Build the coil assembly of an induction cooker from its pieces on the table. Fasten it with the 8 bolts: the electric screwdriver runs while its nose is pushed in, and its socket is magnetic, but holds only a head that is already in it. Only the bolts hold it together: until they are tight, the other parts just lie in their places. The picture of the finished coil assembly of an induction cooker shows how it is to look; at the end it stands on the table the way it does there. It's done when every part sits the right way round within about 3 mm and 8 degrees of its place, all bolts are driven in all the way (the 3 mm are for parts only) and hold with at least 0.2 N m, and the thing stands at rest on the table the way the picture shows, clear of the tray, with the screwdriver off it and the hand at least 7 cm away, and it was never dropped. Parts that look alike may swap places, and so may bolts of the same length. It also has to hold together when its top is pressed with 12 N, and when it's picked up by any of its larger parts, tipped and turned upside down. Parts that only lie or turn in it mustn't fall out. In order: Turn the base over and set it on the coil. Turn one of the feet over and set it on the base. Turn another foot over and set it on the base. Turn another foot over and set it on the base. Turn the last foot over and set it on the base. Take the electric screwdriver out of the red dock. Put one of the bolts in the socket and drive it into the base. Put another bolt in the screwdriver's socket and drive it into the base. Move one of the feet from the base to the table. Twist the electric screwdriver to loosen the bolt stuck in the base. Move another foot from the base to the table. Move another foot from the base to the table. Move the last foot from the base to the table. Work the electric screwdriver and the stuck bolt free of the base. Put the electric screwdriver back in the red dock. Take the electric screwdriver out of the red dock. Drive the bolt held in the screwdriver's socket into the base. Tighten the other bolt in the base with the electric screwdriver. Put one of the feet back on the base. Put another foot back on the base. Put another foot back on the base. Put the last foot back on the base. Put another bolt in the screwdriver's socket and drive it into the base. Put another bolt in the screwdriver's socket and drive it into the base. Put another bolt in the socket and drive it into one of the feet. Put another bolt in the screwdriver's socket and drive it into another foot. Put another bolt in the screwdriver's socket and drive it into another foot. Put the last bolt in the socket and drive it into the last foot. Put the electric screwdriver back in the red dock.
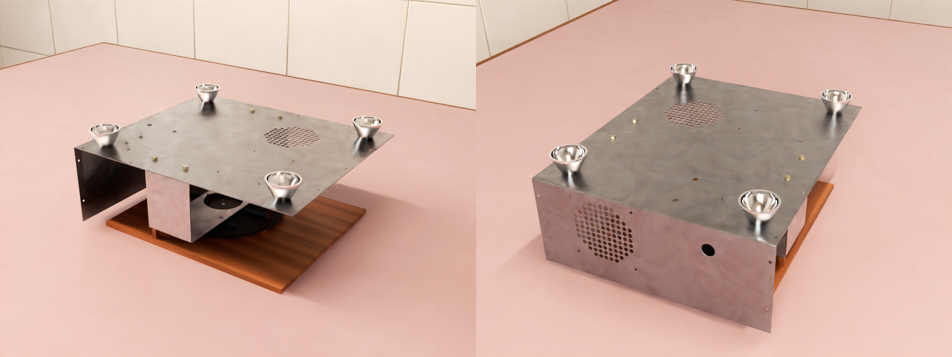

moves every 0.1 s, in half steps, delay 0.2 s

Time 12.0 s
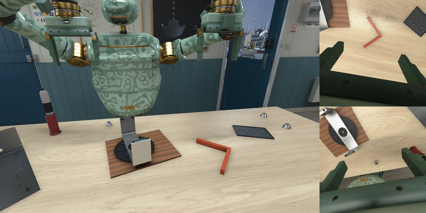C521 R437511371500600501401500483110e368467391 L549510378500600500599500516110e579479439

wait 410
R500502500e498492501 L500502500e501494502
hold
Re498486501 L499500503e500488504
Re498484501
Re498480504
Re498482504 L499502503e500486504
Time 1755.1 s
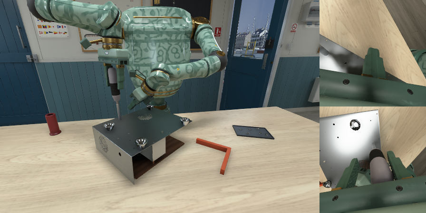C521 R460532382494600499420496560057e397463407 L467561406436571529542500591000e565514425

hold
hold
hold
hold
hold
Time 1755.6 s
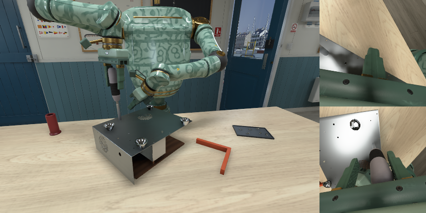C521 R460532382494600499420496560057e397463407 L467561406436571529542500591000e565514425

hold
hold
hold
hold
hold
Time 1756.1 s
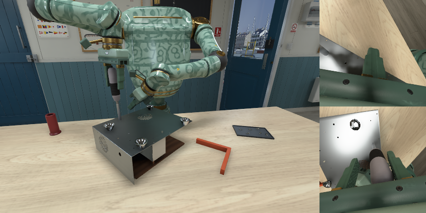C521 R460532382494600499420496560057e397463407 L467561406436571529542500591000e565514425

hold
hold
hold
hold
hold
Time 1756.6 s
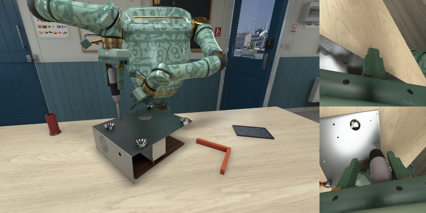C521 R460532382494600499420496560057e397463407 L467561406436571529542500591000e565514425

hold
hold
hold
hold
hold
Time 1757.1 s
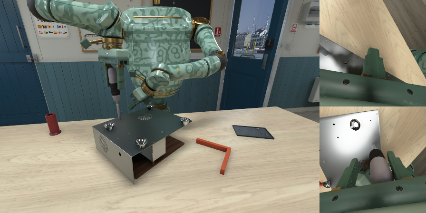C521 R460532382494600499420496560057e397463407 L467561406436571529542500591000e565514425

hold
hold
hold
hold
hold
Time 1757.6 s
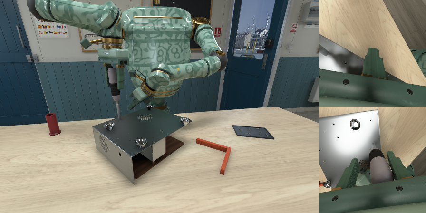C521 R460532382494600499420496560057e397463407 L467561406436571529542500591000e565514425

hold
hold
hold
hold
hold
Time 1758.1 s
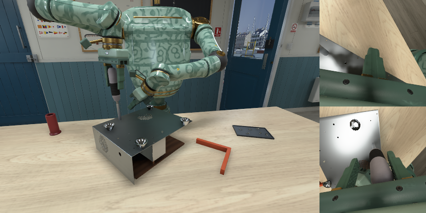C521 R460532382494600499420496560057e397463407 L467561406436571529542500591000e565514425

hold
hold
hold
hold
hold
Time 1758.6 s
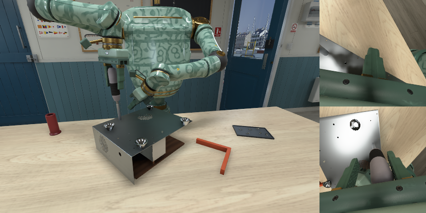C521 R460532382494600499420496560057e397463407 L467561406436571529542500591000e565514425

hold
hold
hold
hold
hold
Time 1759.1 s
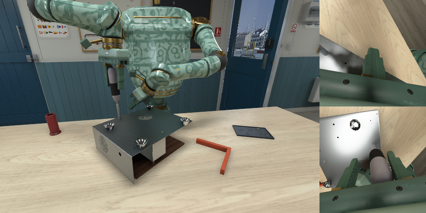C521 R460532382494600499420496560057e397463407 L467561406436571529542500591000e565514425

hold
hold
hold
hold
hold
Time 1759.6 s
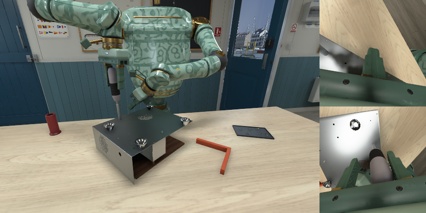C521 R460532382494600499420496560057e397463407 L467561406436571529542500591000e565514425

hold
hold
hold
hold
hold
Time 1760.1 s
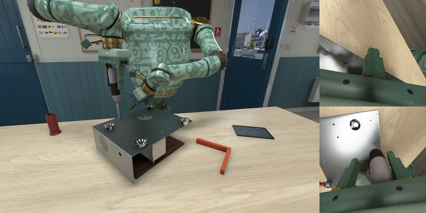C521 R460532382494600499420496560057e397463407 L467561406436571529542500591000e565514425

hold
hold
hold
hold
hold
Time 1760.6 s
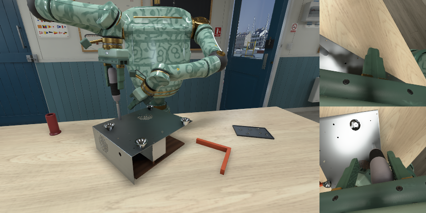C521 R460532382494600499420496561057e397463407 L467561406436571529542500591000e565514425

hold
hold
hold
hold
hold
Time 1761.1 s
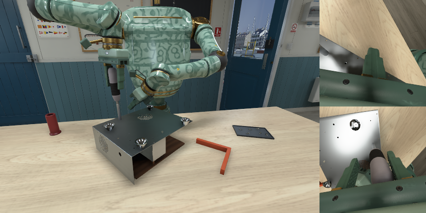C521 R460532382494600499420496560057e397463407 L467561406436571529542500591000e565514425

hold
hold
hold
hold
hold
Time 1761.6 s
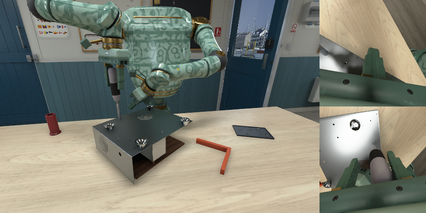C521 R460532382494600499420496560057e397463407 L467561406436571529542500591000e565514425

hold
hold
hold
hold
hold
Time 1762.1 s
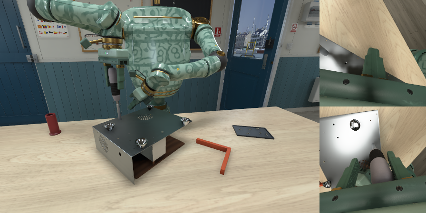C521 R460532382494600499420496560057e397463407 L467561406436571529542500591000e565514425

hold
hold
hold
hold
hold
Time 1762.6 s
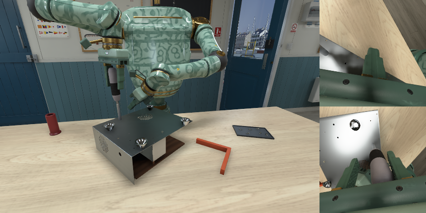C521 R460532382494600499420496560057e397463407 L467561406436571529542500591000e565514425

hold
hold
hold
hold
hold
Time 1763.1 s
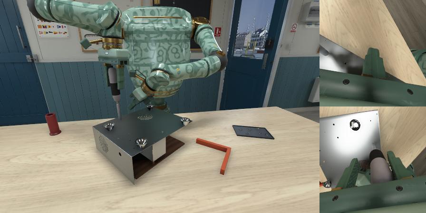C521 R460532382494600499420496560057e397463407 L467561406436571529542500591000e565514425

hold
hold
hold
hold
hold
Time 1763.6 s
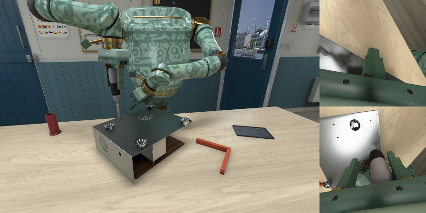C521 R460532382494600499420496560057e397463407 L467561406436571529542500591000e565514425

hold
hold
hold
hold
hold
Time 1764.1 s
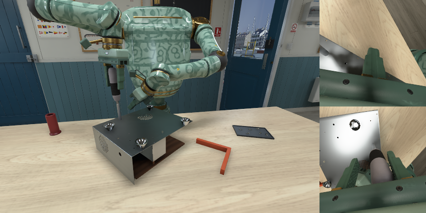C521 R460532382494600499420496560057e397463407 L467561406436571529542500591000e565514425

hold
hold
hold
hold
hold
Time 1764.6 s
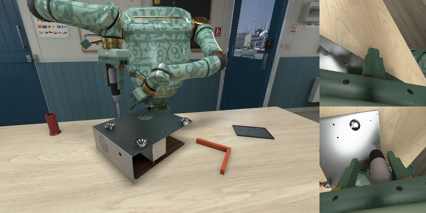C521 R460532382494600499420496560057e397463407 L467561406436571529542500591000e565514425

hold
hold
hold
hold
hold
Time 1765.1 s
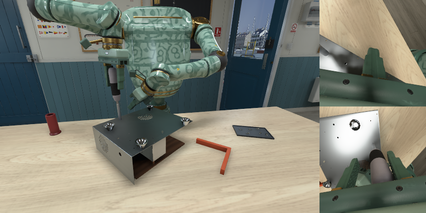C521 R460532382494600499420496560057e397463407 L467561406436571529542500591000e565514425

hold
hold
hold
hold
hold
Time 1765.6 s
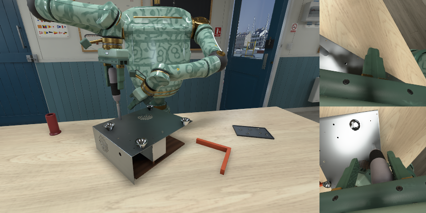C521 R460532382494600499420496560057e397463407 L467561406436571529542500591000e565514425

hold
hold
hold
hold
hold
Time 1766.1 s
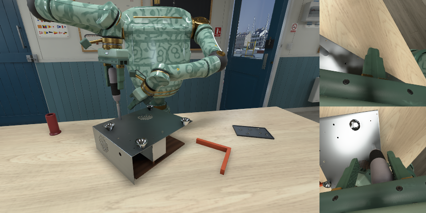C521 R460532382494600499420496560057e397463407 L467561406436571529542500591000e565514425

hold
hold
hold
hold
hold
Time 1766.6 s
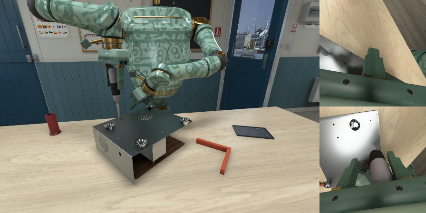C521 R460532382494600499420496560057e397463407 L467561406436571529542500591000e565514425

hold
hold
hold
hold
hold
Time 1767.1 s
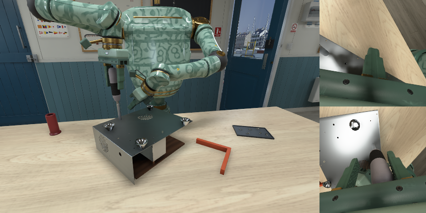C521 R460532382494600499420496560057e397463407 L467561406436571529542500591000e565514425

hold
hold
hold
hold
hold
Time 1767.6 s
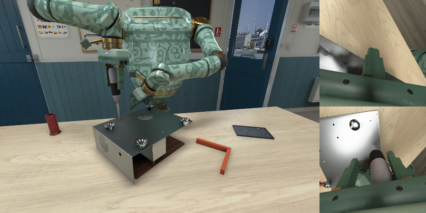C521 R460532382495600499420496560057e397463407 L467561406436571529542500591000e565514425

hold
hold
hold
hold
hold
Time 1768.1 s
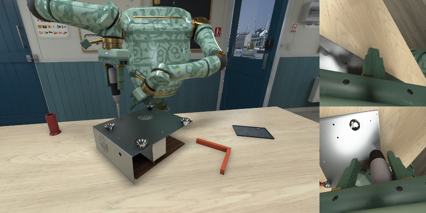C521 R460532382494600499420496560057e397463407 L467561406436571529542500591000e565514425

hold
hold
hold
hold
hold
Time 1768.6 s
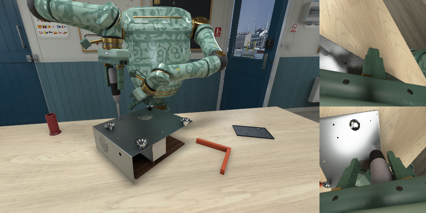C521 R460532382494600499420496560057e397463407 L467561406436571529542500591000e565514425

hold
hold
hold
hold
hold
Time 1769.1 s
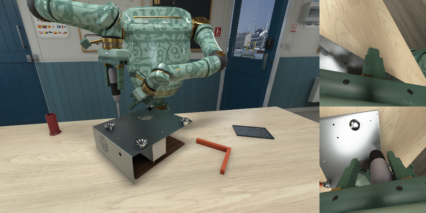C521 R460532382494600499420496560057e397463407 L467561406436571529542500591000e565514425

hold
hold
hold
hold
hold
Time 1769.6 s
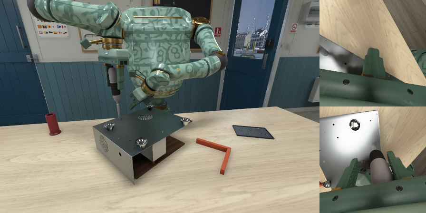C521 R460532382494600499420496560057e397463407 L467561406436571529542500591000e565514425

hold
hold
hold
hold
hold
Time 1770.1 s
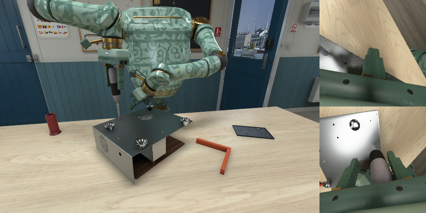C521 R460532382494600499420496560057e397463407 L467561406436571529542500591000e565514425

hold
R503498501500500500513 L501500502500500500540
R499498503 L506498499497500499540
R495500508 L512494493495502496539
R493500511 L525490487490506492500
